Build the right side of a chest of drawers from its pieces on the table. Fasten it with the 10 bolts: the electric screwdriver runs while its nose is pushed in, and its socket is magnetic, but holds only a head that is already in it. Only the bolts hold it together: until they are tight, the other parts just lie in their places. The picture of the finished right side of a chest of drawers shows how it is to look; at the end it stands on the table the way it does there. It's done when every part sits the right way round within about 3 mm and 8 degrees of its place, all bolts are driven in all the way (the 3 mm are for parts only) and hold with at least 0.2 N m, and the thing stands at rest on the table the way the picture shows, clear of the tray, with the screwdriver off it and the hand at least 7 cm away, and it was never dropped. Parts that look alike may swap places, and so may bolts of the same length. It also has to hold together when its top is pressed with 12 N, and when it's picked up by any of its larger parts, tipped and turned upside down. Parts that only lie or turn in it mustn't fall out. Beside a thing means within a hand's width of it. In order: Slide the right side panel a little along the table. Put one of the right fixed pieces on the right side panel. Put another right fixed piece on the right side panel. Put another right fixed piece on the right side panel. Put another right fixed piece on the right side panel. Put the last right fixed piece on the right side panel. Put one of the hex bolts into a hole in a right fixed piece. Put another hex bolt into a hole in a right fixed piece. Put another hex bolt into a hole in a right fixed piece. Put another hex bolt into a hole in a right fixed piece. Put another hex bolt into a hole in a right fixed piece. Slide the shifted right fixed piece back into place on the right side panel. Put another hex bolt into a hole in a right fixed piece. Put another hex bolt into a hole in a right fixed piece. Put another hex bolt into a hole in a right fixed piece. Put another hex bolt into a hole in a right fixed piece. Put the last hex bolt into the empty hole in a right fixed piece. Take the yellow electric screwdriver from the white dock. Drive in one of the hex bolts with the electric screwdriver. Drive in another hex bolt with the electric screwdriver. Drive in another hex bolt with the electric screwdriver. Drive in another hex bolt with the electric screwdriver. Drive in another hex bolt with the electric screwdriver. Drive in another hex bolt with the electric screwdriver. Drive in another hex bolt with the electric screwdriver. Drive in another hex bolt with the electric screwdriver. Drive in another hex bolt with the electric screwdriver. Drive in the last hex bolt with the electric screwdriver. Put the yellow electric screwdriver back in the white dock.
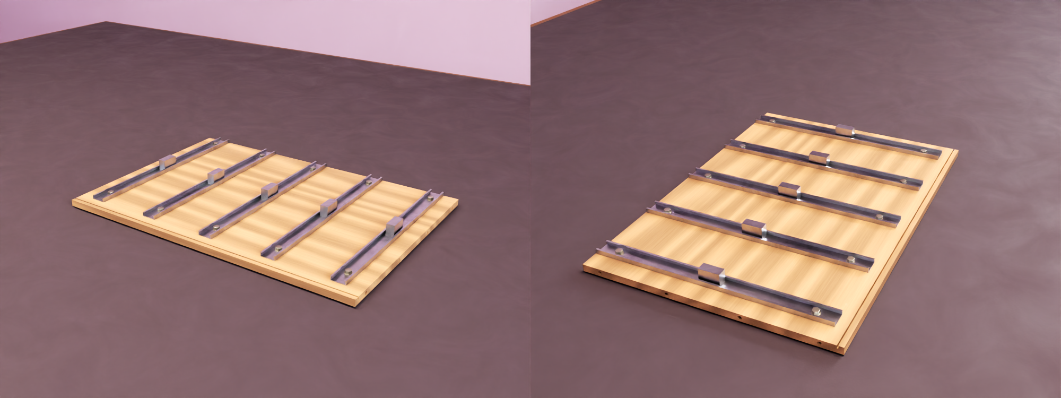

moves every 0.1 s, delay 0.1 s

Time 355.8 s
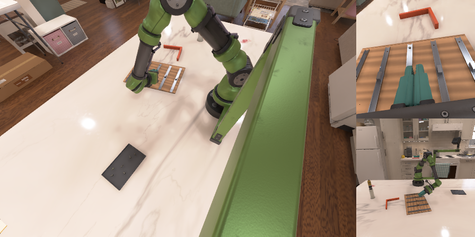C560 R470617392517550585598500480005e499525346

R495498520476488503500
R494499520476487502500
R493501520477486501500
R492502521478484500500
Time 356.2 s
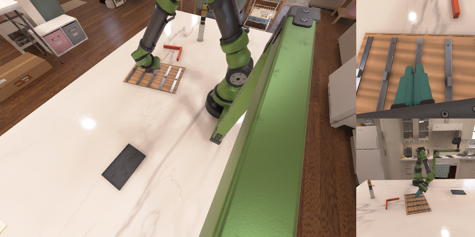C560 R468616400502576565600500498005e515514358

R492502522478483498500
R492502522479481497500
R492503521479479496500
R492505521480478494500
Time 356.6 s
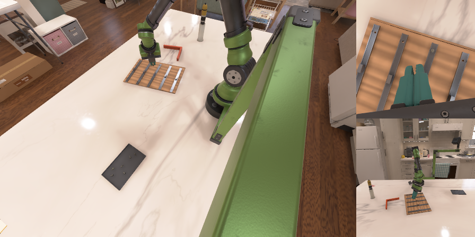C560 R464617410492593537597499524005e524512370

R491507521482477493500
R492508519484476493500
R493509516487478493500
R494509511491482494500
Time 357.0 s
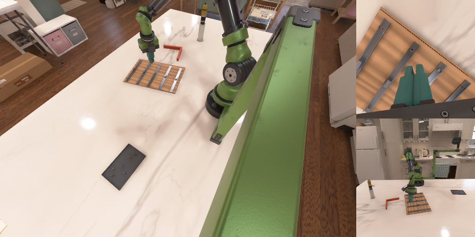C560 R461620418494599509584500554005e526521388

R496508507495488496500
R498506505498493498500
R499505502
hold
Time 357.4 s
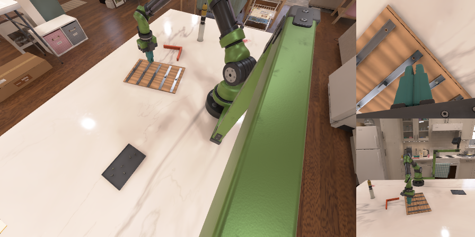C560 R459623421499600501575500567005e523528395

hold
hold
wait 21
R499501502
R496501504
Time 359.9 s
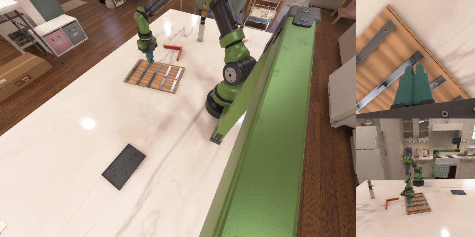C560 R459623421499600501575500567005e523529395

R493503507
R491504509
R492505509
R493505507
